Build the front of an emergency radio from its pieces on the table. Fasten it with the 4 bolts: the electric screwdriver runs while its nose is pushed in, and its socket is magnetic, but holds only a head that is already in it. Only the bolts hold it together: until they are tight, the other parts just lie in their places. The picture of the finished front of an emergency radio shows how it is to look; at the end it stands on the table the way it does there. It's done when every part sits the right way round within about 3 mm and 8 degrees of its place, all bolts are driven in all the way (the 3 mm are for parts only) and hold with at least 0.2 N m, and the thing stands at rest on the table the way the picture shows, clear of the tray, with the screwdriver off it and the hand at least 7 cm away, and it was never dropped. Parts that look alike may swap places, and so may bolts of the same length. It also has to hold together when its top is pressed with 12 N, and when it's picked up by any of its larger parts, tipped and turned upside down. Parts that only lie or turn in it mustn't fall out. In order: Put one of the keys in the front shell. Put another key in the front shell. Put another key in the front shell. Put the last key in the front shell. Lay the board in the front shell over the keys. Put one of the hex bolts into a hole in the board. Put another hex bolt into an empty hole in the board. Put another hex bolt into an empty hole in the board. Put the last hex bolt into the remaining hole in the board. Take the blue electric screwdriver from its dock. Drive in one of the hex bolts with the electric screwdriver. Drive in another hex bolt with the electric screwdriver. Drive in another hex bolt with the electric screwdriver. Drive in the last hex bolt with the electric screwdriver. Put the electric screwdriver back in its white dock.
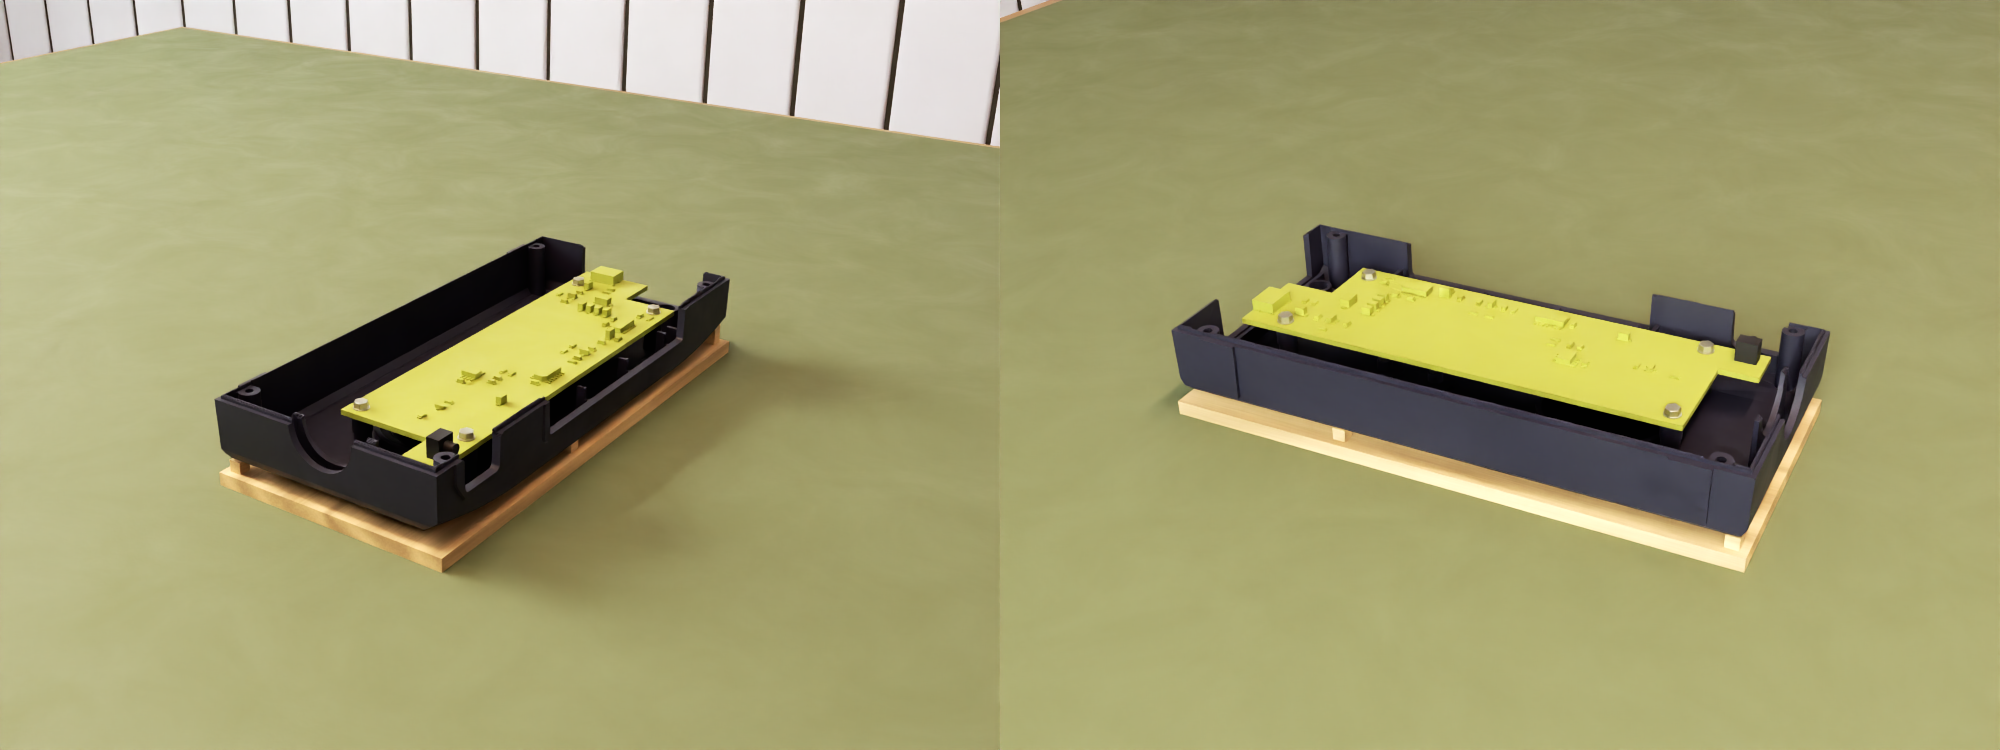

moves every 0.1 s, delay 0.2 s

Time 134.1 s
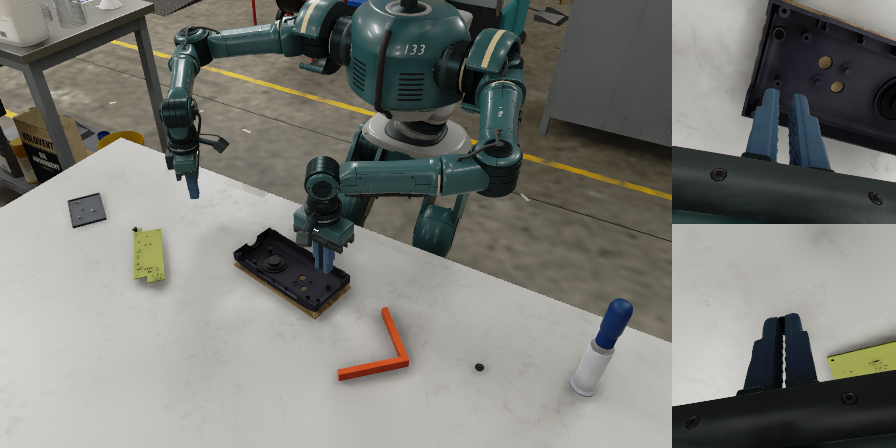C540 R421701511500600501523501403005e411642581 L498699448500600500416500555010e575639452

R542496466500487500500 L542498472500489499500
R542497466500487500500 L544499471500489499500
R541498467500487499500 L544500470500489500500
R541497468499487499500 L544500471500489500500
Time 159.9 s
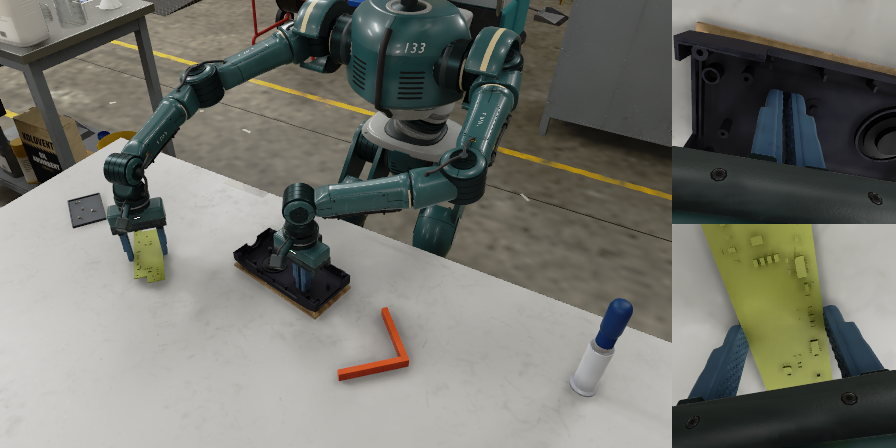C540 R397715477503600492405501469061e422648549 L483715451500600500423500564005e558648458

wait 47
R500499500
R499492500 L500500500
R499484500 L500500500500500500515
R501478499 L500500500500500500505
R505477499
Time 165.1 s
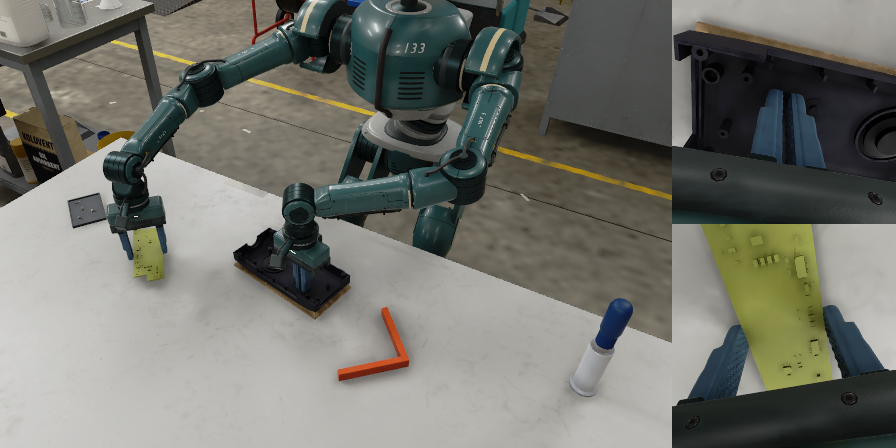C540 R396712476503600492405500469061e421647550 L483715451500600500423500564006e558648458

R514477497501497500500
R524481496501495501500 L500498500
R533485494501494501500 L500492500
R538489493501493500500 L499486500
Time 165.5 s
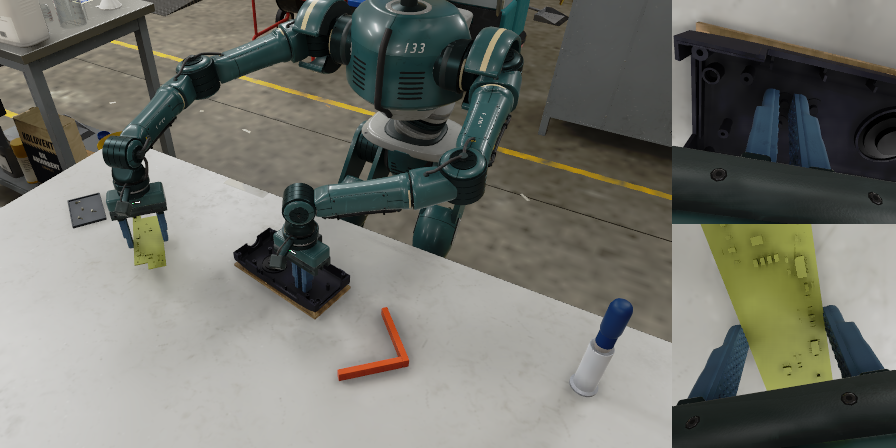C540 R402703475503600493406500465061e420643551 L483715451500600500423500564010e558648458

R543493491501491500500 L500481500
R546495491501491501500 L501478500
R548496492501490501500 L506476499
R551497492501490500500 L512478498500499500500
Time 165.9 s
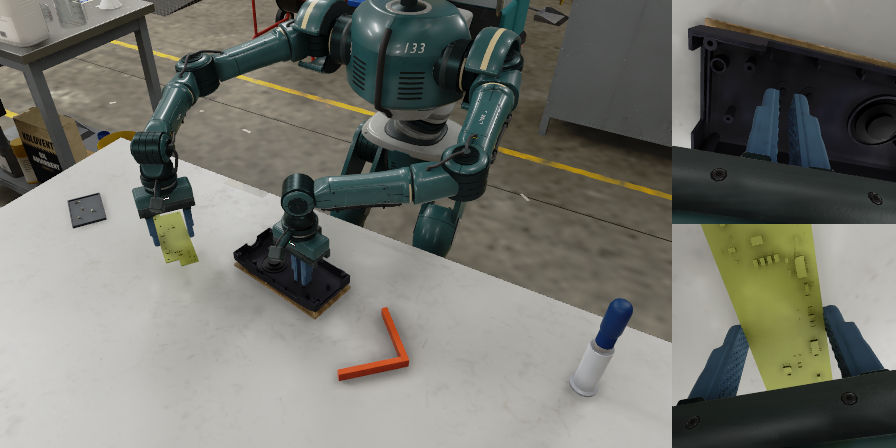C540 R420699472502600495411499455061e421642550 L483707451500600500423500564010e558644457

R553496492502490500500 L522481494500498500500
R553495491502490501500 L530486492500497500500
R552496491501489501500 L536489491500497500500
R552498492501489500500 L540492491501497499500
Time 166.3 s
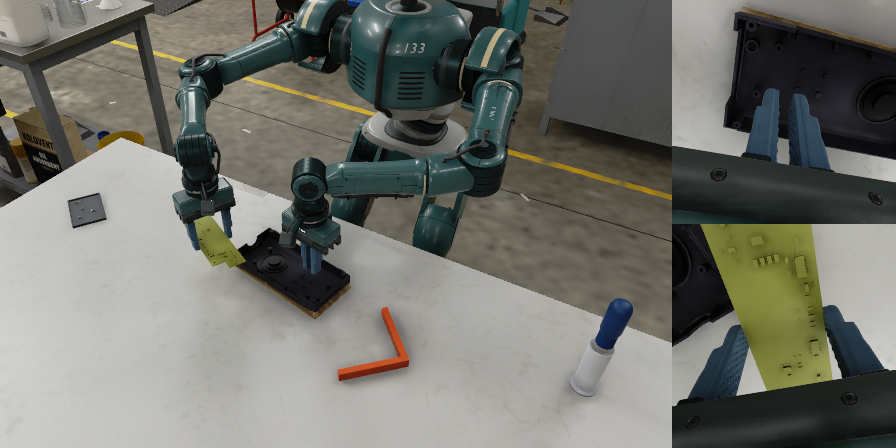C540 R441697468501600497419499442061e425642543 L492699449500600500421500562010e567641454

R550499492501490500500 L542494491501497499500
R549500492501491500500 L544495491500496500500
R545503493501492500500 L546496491500496500500
R541506493501492500500 L548498492500496499500
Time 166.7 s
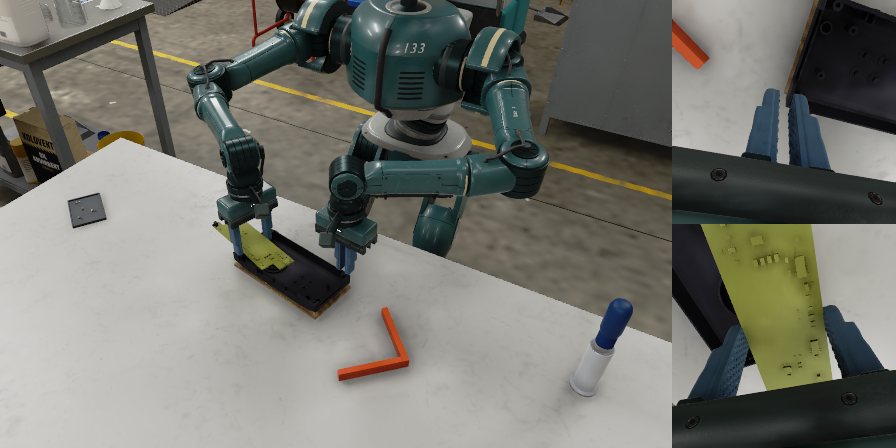C540 R463697464501600499428500430061e432642534 L509696445500600500418500558010e585639451

R534511493501493500500 L548498491500496499500
R527515495501494500500 L547498490501496500500
R516516497 L543498491501497500500
R506514498 L536498494500497499500
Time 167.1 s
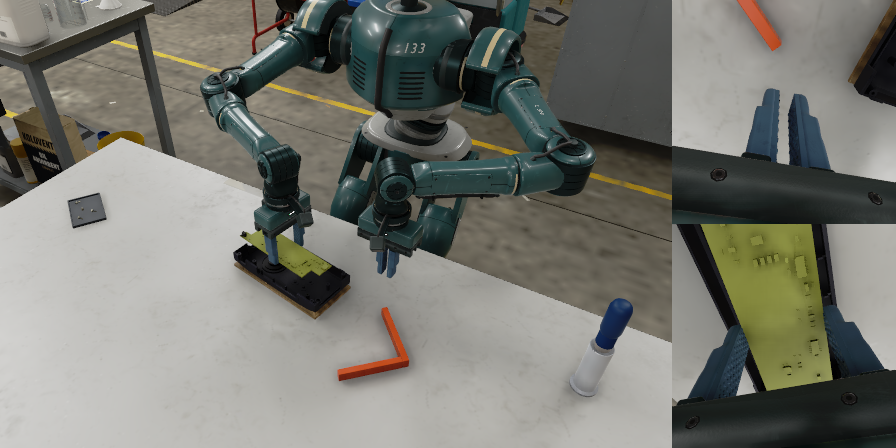C540 R478701462501600501436501423061e440644527 L530695441500600500415500553010e605638453

R501509500 L526498495
L517498496
R500500500 L508499498500499500500
hold
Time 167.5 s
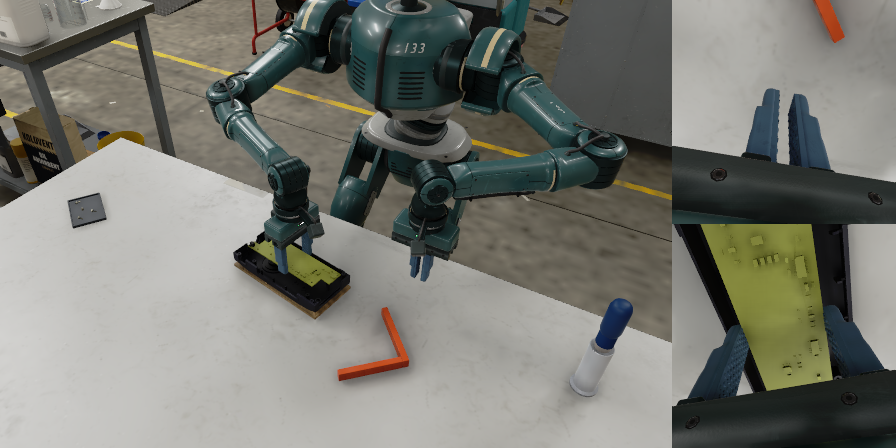C540 R480705462501600501437501423061e442646526 L542694439500600500414500550010e615637456

L500500500
hold
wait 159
R497503496
R493506492
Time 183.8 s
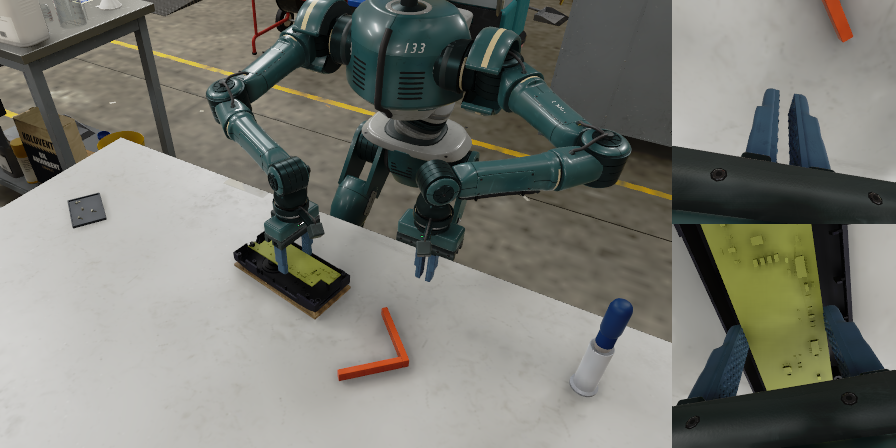C540 R480705461501600501437501423061e442646526 L542694439500600500413500549010e616637456

R493509493
R496510496
R499510499
R500508500
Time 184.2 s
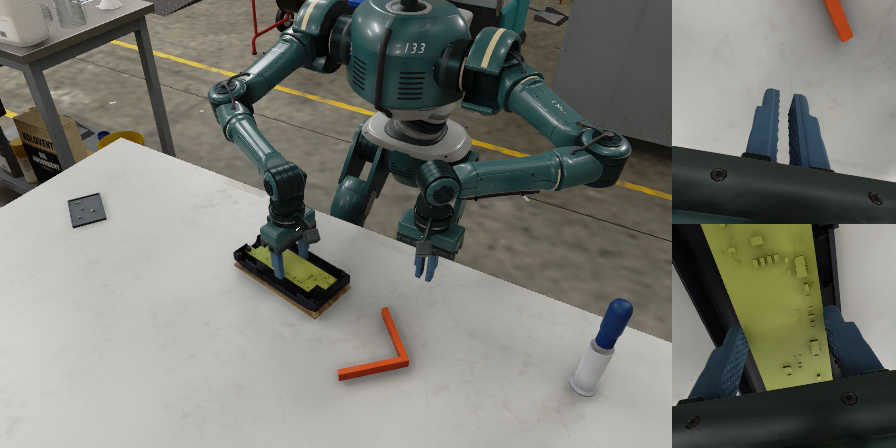C540 R477708459501600501437501423061e443647525 L542694439500600500413500549010e616637456

R500505500
hold
hold
hold
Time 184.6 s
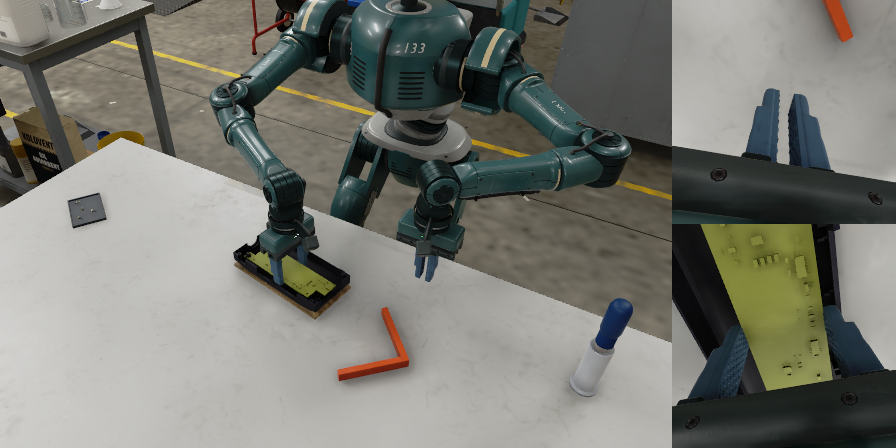C540 R477711459501600501437501423061e443648526 L542694439500600500413500549010e616637456

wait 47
R500501500500500500514
R500501500500500500506
hold
hold
hold
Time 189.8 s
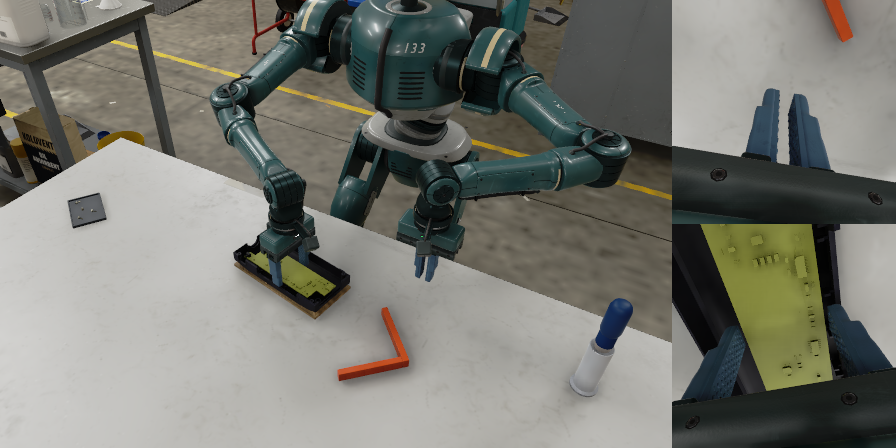C540 R477711459501600501437501423067e443649526 L542694439500600500413500549010e616637456

hold
R500498500
R500493500
R500487500
R500485500
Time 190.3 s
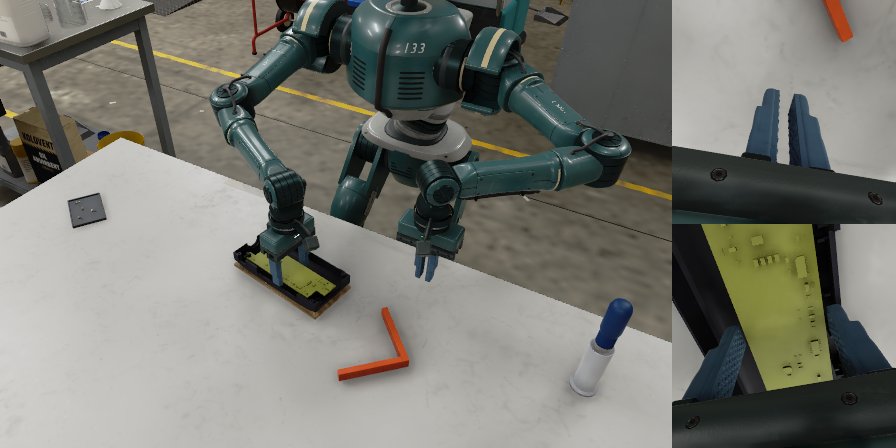C540 R477710459501600501437501423067e443648526 L542694439500600500413500549010e616637456

R500485501
R499485500
R499489499
R500495500
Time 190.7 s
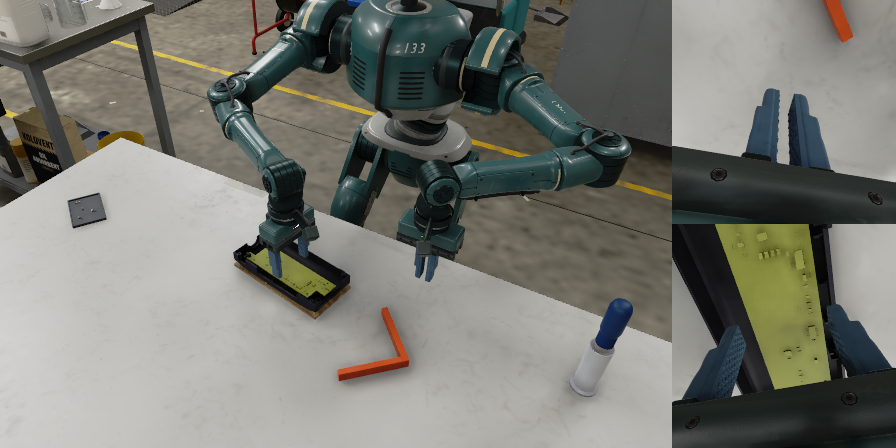C540 R477703459501600501437501423067e442645525 L542694439500600500413500549010e616637456

hold
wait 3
B500499500
B500496500
B500492500
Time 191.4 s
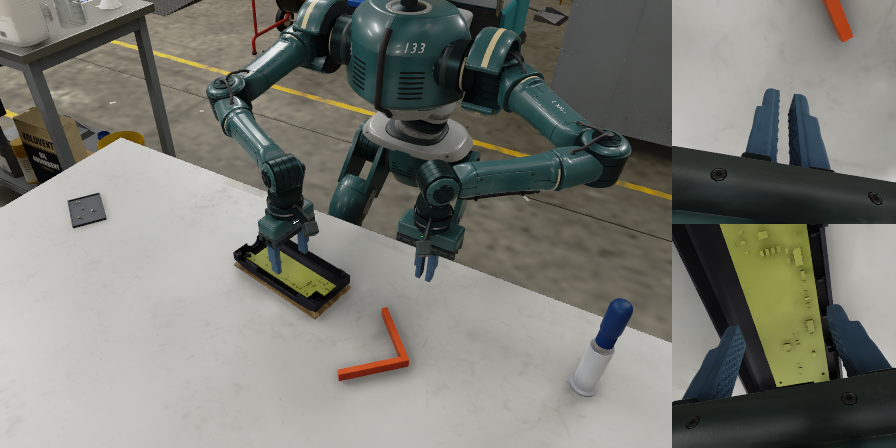C540 R477702459501600501437501423067e442644525 L542694439500600500413500549010e616637457

B500488500
L500500500 B500484500
B500481500
B500477500
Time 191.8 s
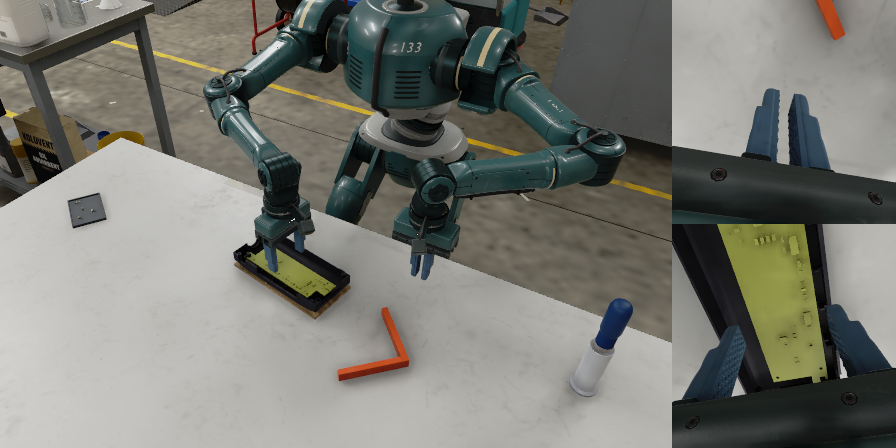C540 R474702461501600501437501423067e438644528 L539694440500600500413500549010e612637459

B500473500
B500470500
B500468500
B500467500
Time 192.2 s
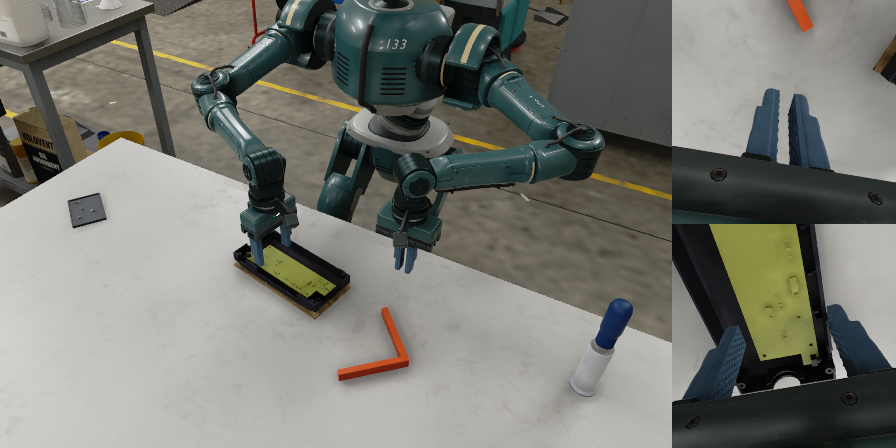C540 R465702466501600501437501423067e429644533 L530694446500600500413500549010e602637465

B500465500
B500463499
B500461499
B500461500
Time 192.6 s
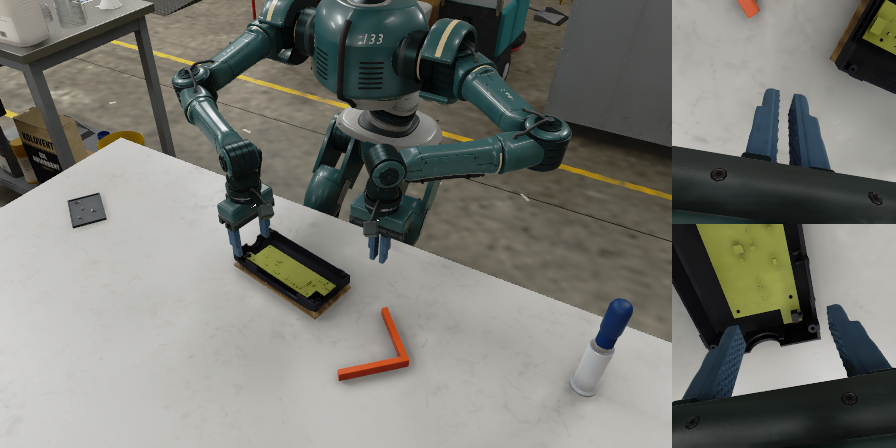C540 R452702474501600501437501423067e416644541 L518694453500600500413500549010e589637472

B500461500
B500461500
B500462500
B500463500
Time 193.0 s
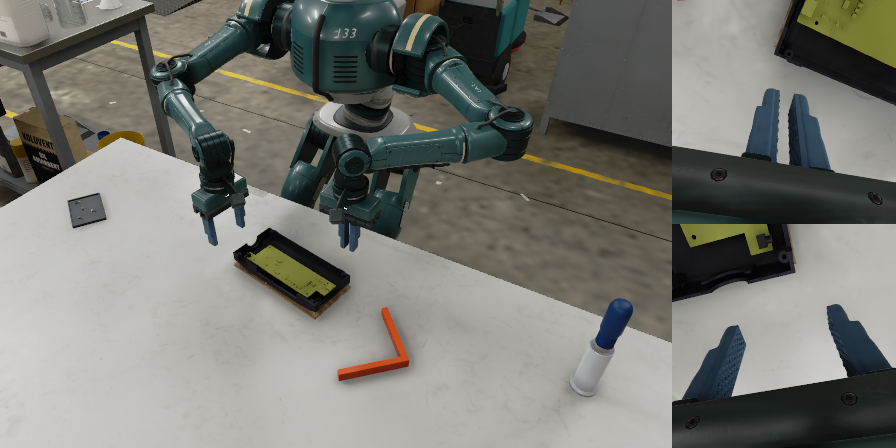C540 R438702482501600501436501423067e401644550 L503694462500600500413500550010e575637481

B500465500
B500467500
B500469500
B500472500
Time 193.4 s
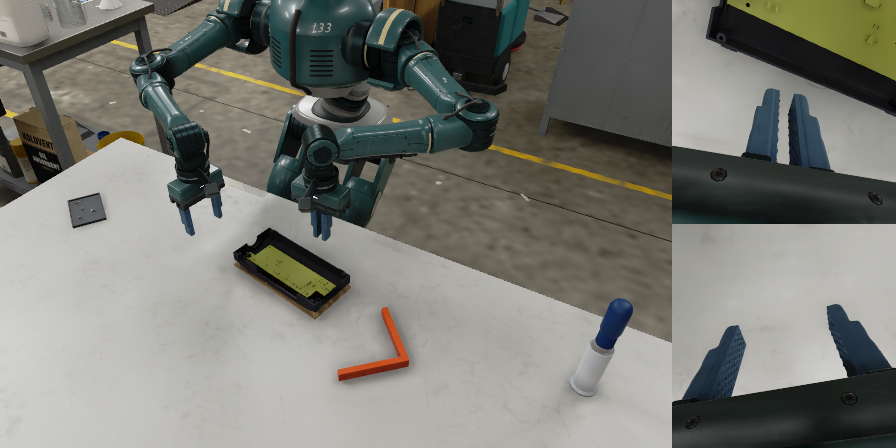C540 R424702490501600501436501423067e388644557 L490694470500600500413500550010e562637488

B500475500
B500479500
B500482500
B500486500
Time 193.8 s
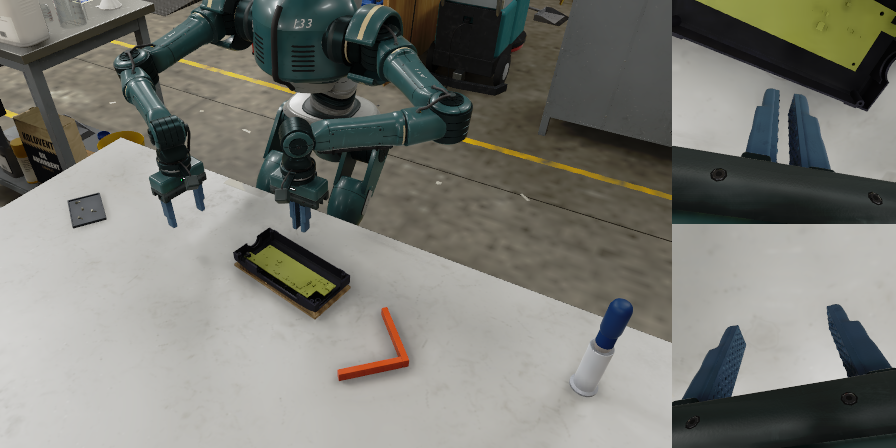C540 R414702496501600501436501423067e379644563 L480694476500600500413500550010e552637494

B500490500
B500494500
hold
hold
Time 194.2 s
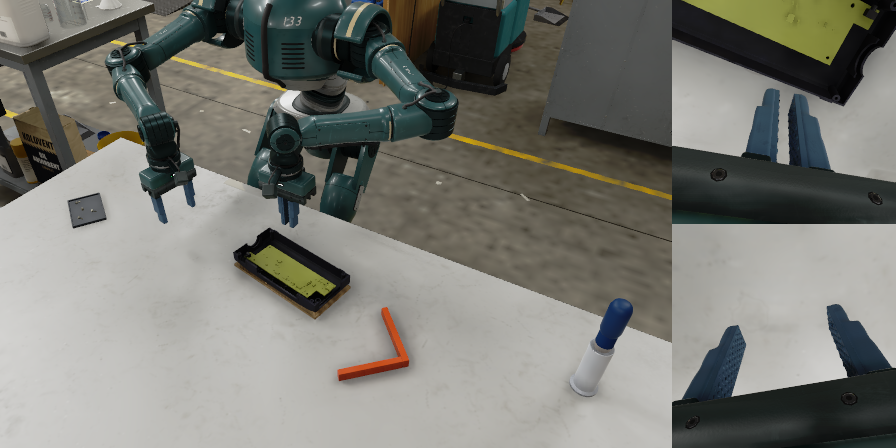C540 R410702499501600501436501423067e375644565 L475694478500600500413500550010e548637496

hold
hold
hold
hold
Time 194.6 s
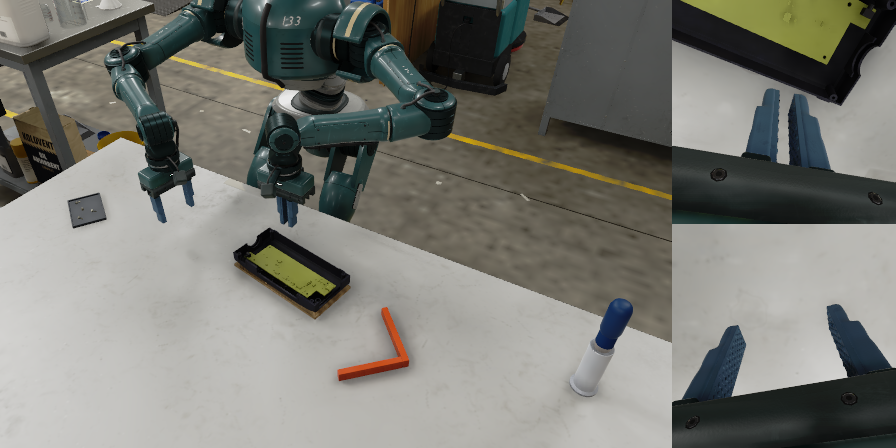C540 R410702499501600501436501423067e375644565 L475694478500600500413500550010e548637496

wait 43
R499500500500502500460
R494500502500508499460
R488500504500516498460
R480499506500526496460
R474499508501535495464
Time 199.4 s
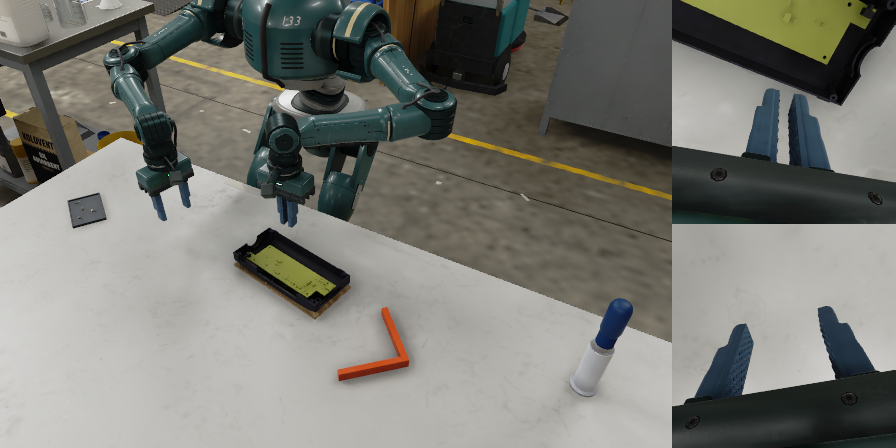C540 R407702500502600500428502431045e373645567 L475694478500600500413500550010e548637496

R470499510502541494500
R469499510503543494500
R468498510504543494500
R468498511505543493500
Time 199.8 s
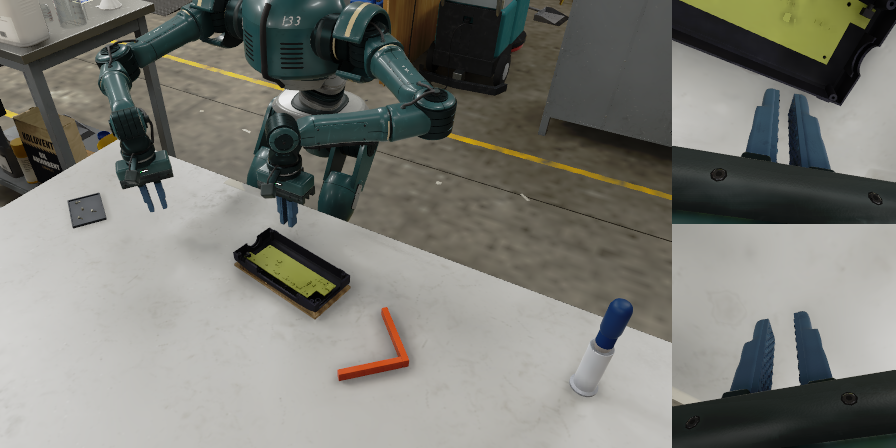C540 R395701503510599499402510481009e365646575 L475694478500600500413500550010e548637496

R468499511506543494500
R468499511507543494500
R469499510508543494500
R469500510509542493500
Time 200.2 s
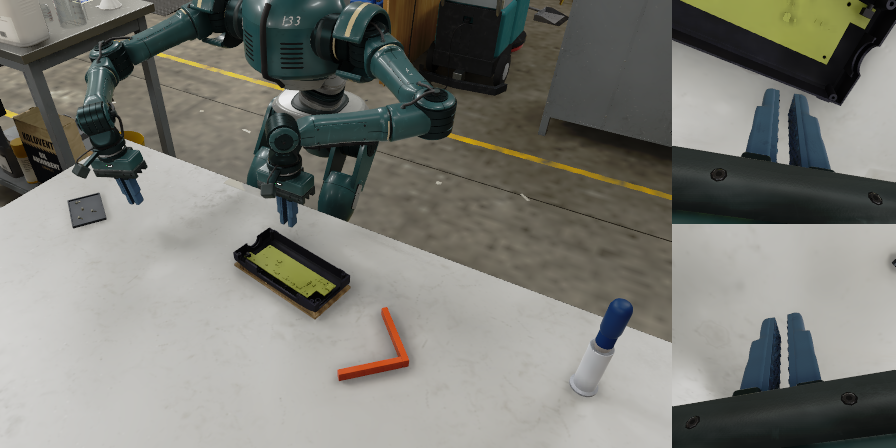C540 R381701507519598498412518544008e358647583 L475694478500600500413500550010e548637496

R469500510510542493500
R469500511510541494500
R471502510510539494500
R472505509511537494500
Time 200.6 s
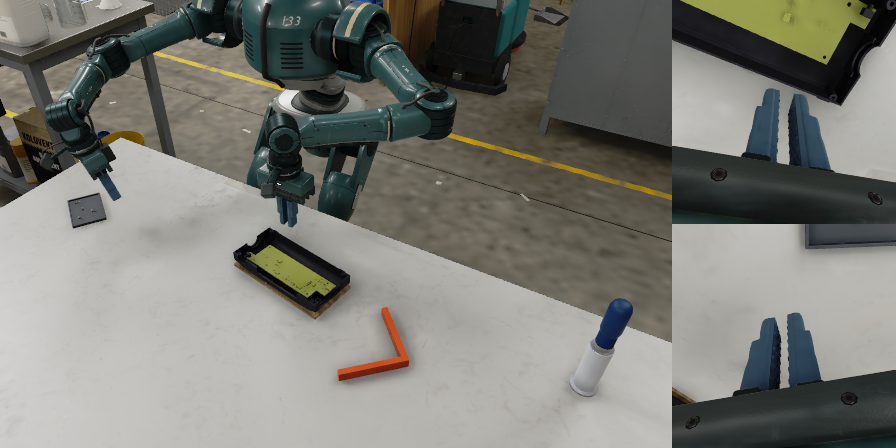C540 R368701512528596497456515588008e355648589 L475694478500600500413500550010e548637496

R476512508511533494500
R481518507509526496500
R490519504505515498500
R497516500
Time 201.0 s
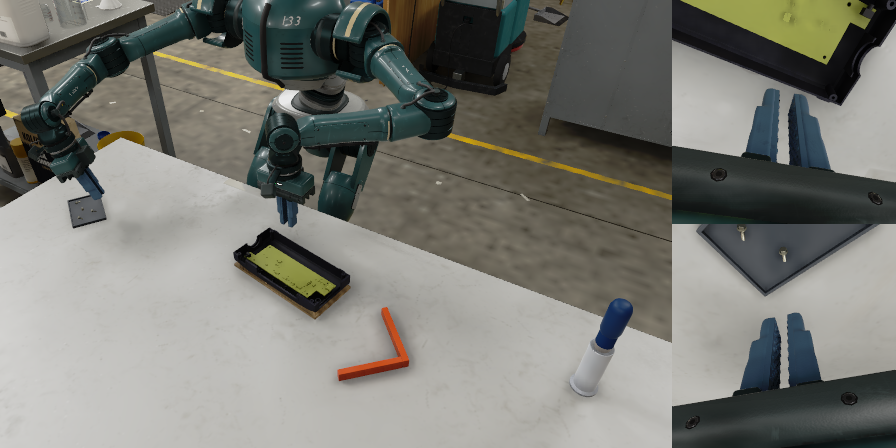C540 R357705515534594496503503600008e354650591 L475694478500600500413500550010e548637496

R500509499500501500500
hold
hold
hold
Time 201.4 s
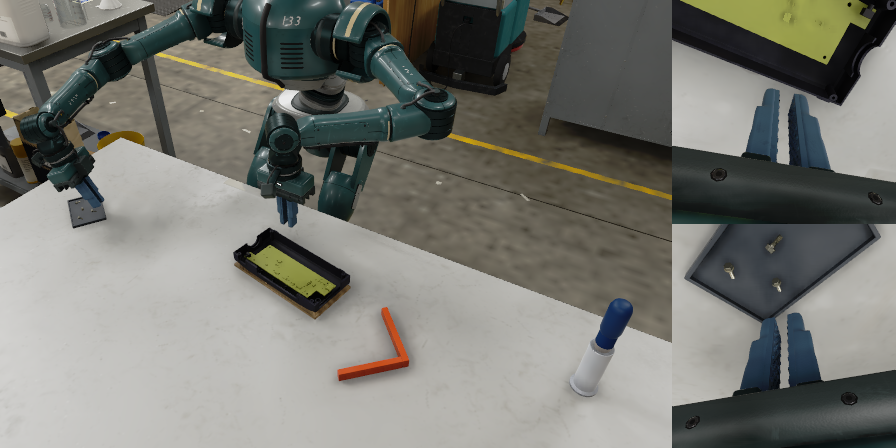C540 R356710516535594496509501600008e355651591 L475694478500600500413500550010e548637496

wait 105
R499505500500499502500
R497510500500498504500
R496514501501498505500
R496515501501499506500
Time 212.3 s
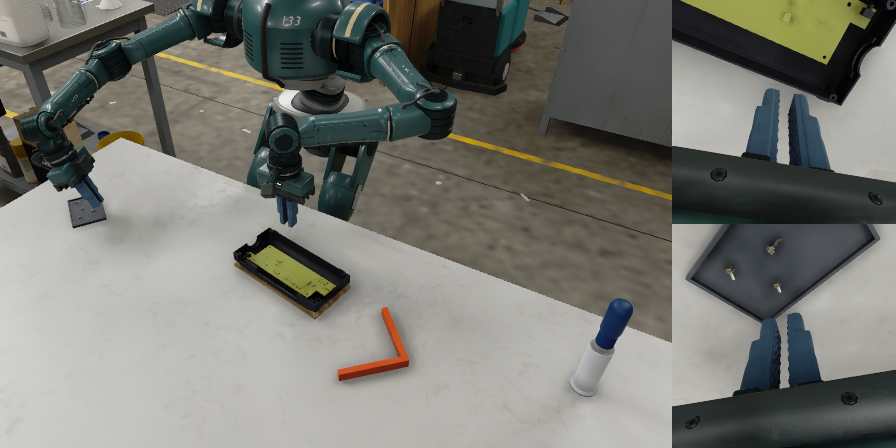C540 R356711516533594496508501600008e355652591 L475694478500600500413500550010e548637496

R498512501500499504500
R500508500500499502500
R500505500
R500505500500500500492
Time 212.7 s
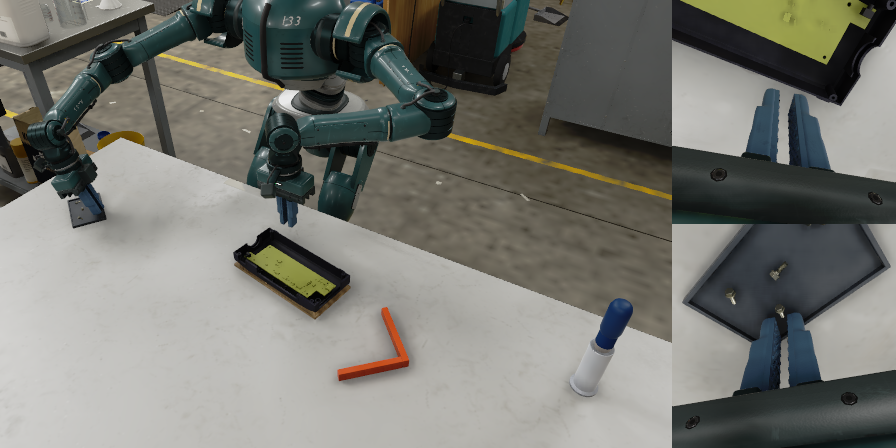C540 R355716516527596497506501600008e355653590 L475694479500600500413500550010e548637496

hold
hold
hold
hold
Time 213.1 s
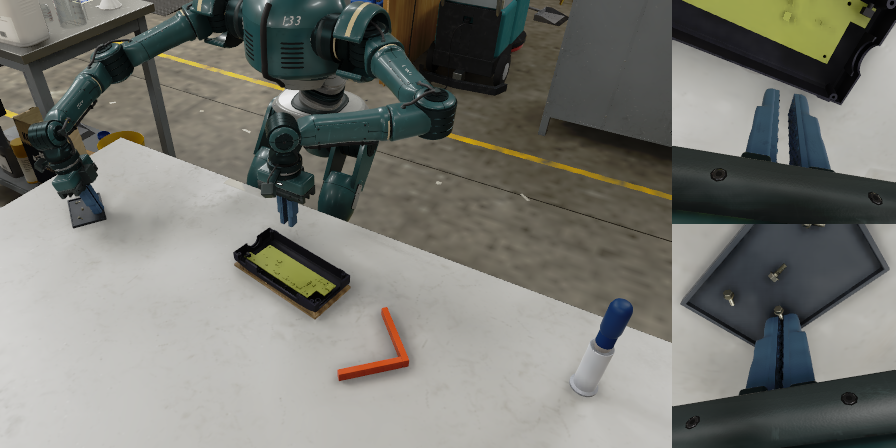C540 R355716516527596498505501600002e355653590 L475694479500600500413500550010e548637496

hold
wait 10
R501499499 L495499503500503502500
R500492499 L488496509500508505500
R503484499498496499500 L478493517499514510500
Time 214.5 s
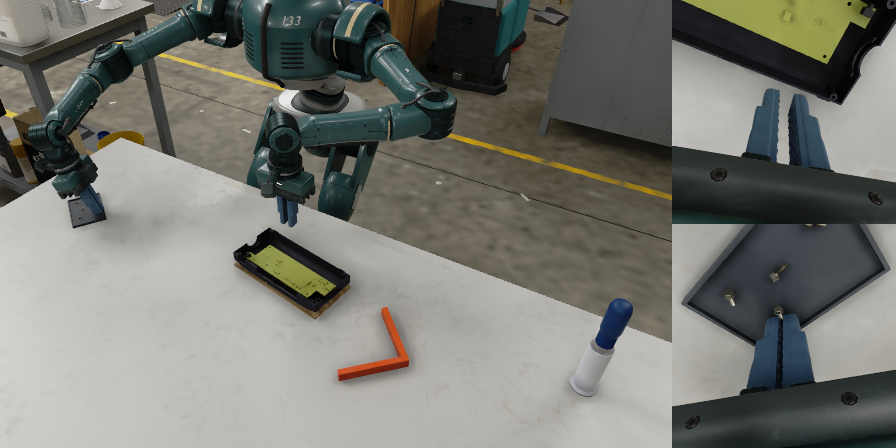C540 R355716516526596498505501600002e355653591 L475694479500600500413500550010e548637496

R507477500497489498500 L468489524498521514500
R512478500495482497500 L462487528496525516500
R516481499493476496500 L458487531494527518500
R519485499491471494500 L457486532493527519500
